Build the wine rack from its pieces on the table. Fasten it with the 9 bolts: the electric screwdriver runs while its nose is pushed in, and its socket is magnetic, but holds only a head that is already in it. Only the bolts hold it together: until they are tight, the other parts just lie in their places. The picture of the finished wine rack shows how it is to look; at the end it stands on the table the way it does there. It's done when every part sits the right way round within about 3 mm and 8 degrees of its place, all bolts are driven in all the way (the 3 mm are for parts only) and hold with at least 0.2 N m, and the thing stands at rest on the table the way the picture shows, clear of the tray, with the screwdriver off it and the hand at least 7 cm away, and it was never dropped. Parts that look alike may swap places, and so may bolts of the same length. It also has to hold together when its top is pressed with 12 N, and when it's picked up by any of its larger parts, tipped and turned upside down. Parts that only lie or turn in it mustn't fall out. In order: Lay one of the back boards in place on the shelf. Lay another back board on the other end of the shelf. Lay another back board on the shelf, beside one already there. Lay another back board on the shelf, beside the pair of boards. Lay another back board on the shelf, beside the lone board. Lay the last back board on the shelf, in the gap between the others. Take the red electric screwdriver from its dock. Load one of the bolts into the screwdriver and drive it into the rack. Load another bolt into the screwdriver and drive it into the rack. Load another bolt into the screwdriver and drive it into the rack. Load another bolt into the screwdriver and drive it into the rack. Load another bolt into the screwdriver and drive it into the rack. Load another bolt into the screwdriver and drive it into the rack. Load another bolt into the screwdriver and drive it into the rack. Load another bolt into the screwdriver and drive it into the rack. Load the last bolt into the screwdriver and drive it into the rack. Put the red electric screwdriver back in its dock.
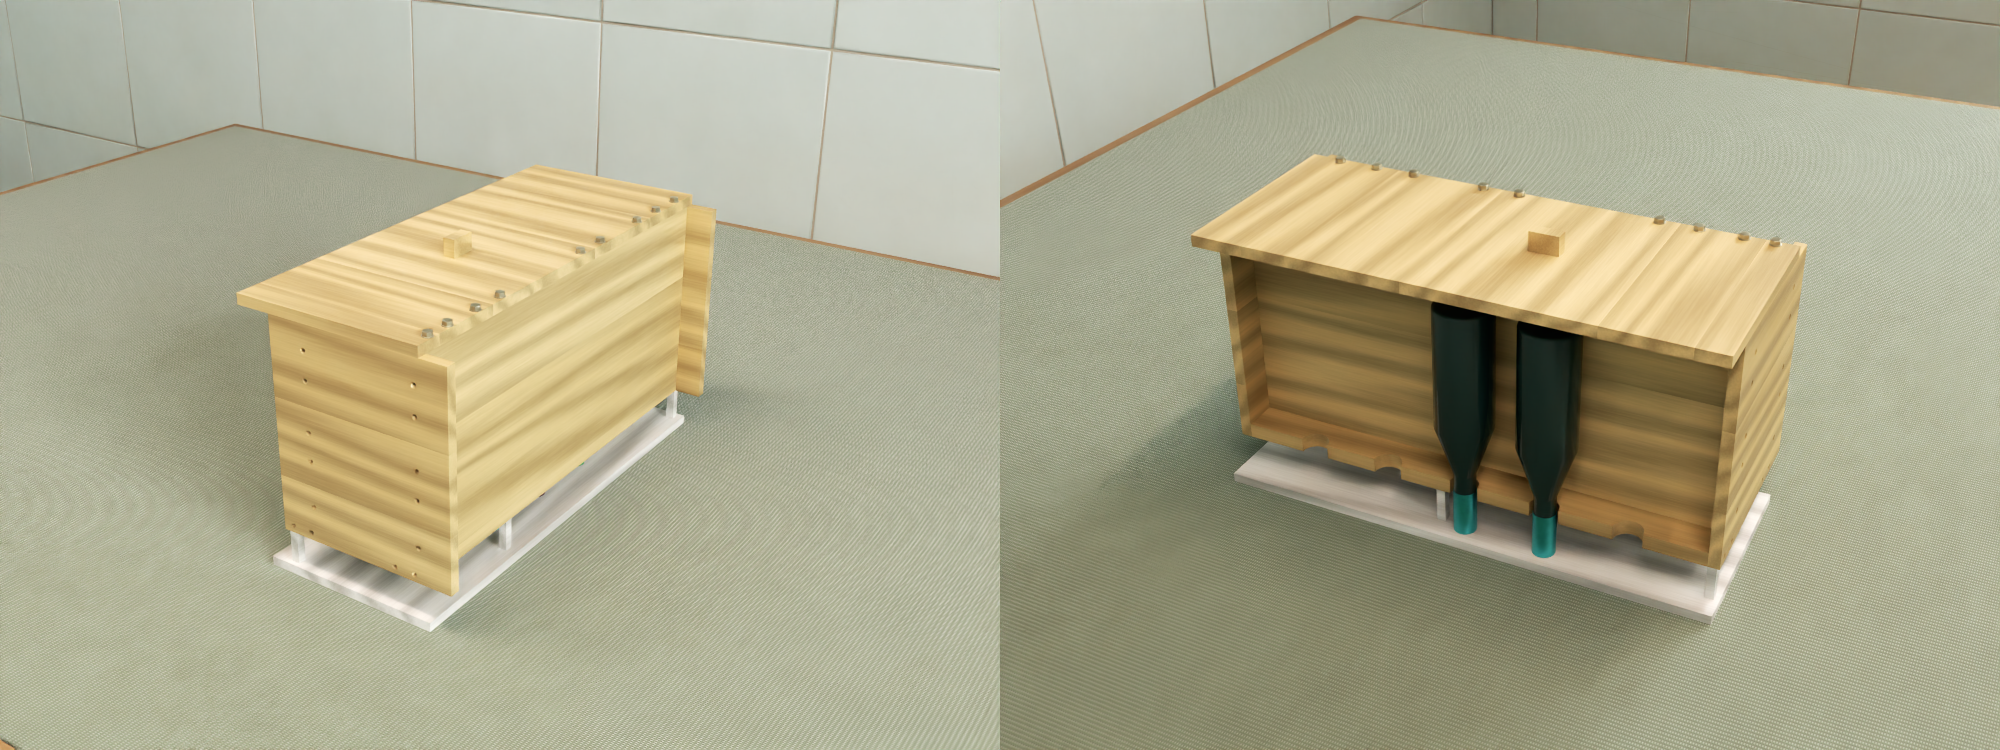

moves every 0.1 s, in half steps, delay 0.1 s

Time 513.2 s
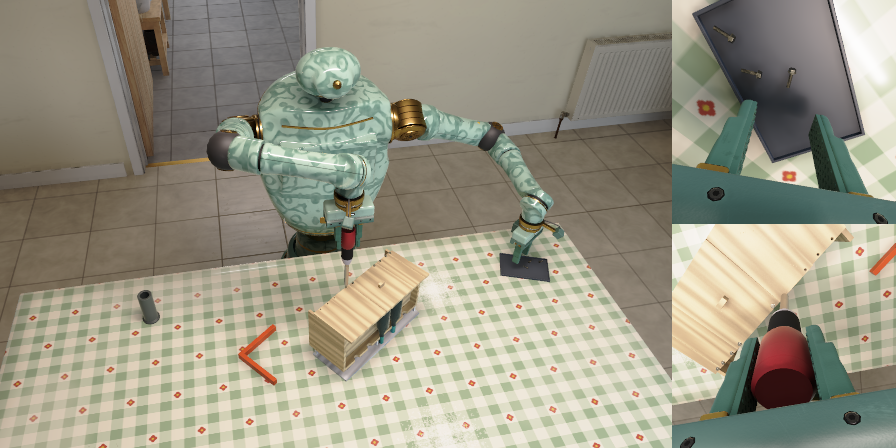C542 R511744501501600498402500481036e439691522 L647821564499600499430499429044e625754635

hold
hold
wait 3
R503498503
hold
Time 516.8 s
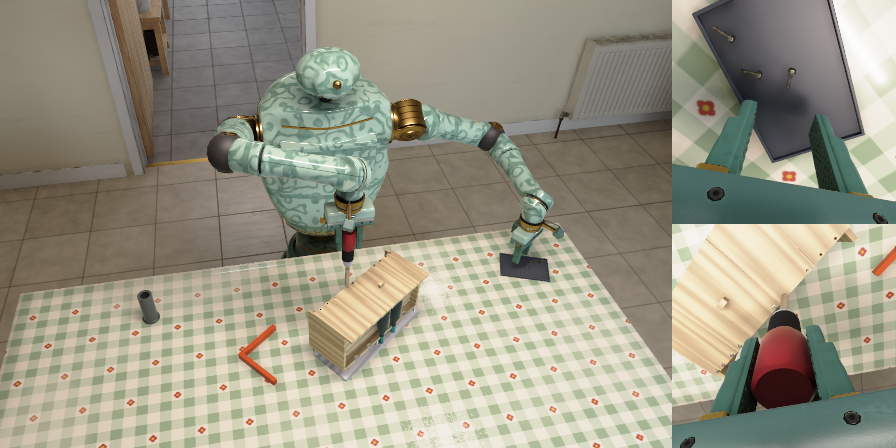C542 R512747501501600498402501481036e439692522 L647821564499600499430499429044e625754635

hold
hold
R499502501
R500506500
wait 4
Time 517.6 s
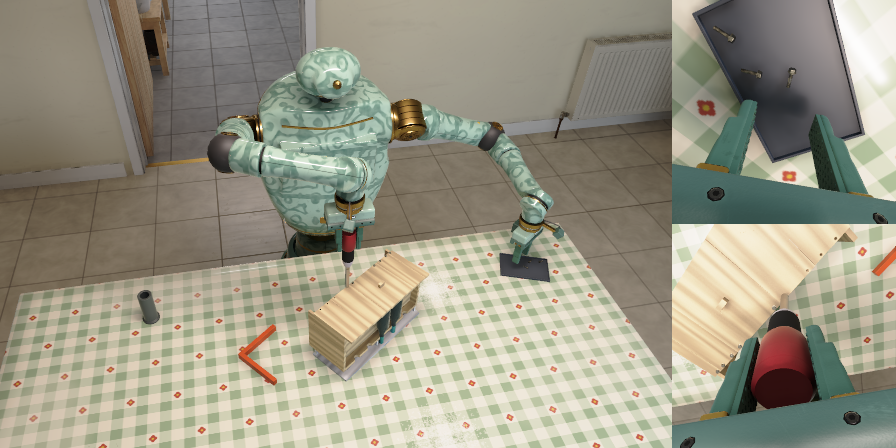C542 R512747501501600498402500481036e440692522 L647821564499600499430498429044e625754635

hold
R499506501
R499508501
hold
R500506500
R500508500
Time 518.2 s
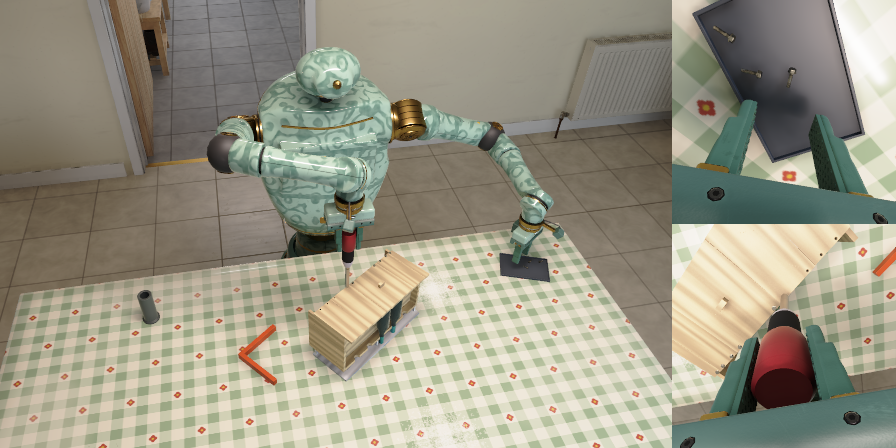C542 R512747501501600498402501481036e440692522 L647821564499600499430498429044e625754635

hold
hold
R500508500
hold
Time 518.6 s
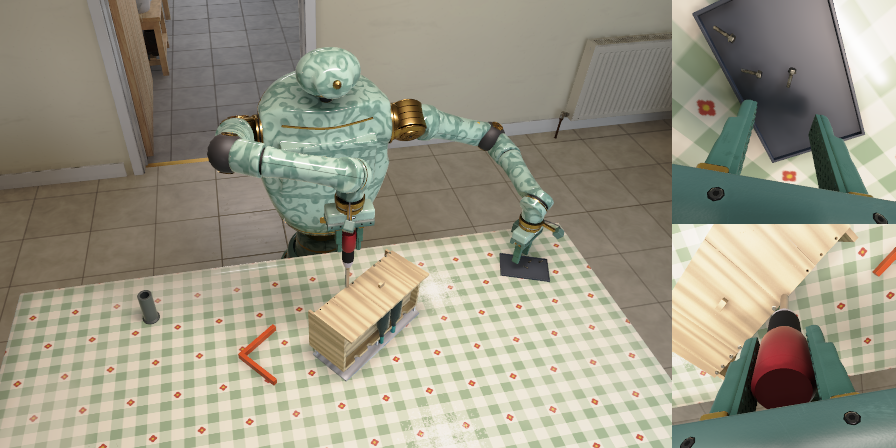C542 R512748501501600498402500481036e440692522 L647821564499600499430498429044e625754635

R500508500
hold
R500510500
hold
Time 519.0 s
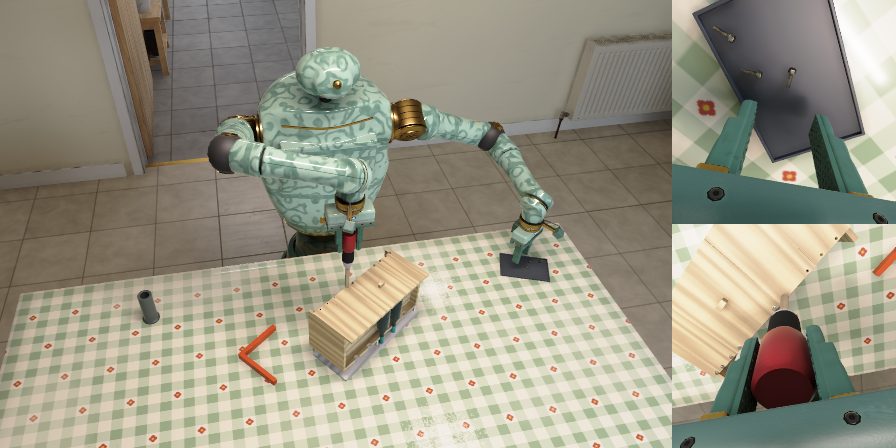C542 R512748501501600498402500481036e440692521 L647821564499600499430498429044e625754635

hold
hold
hold
hold
